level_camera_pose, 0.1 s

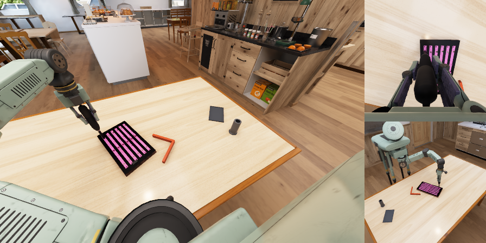R -422 381 402, -1 100 0, 68 0 74, 31. Base. Head -26 45. Camera 551, 0 71 71, 100 0 0
R394595351499600500568500574031 B500500500 E500500

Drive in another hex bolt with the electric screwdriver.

R395596351500600500568500574001
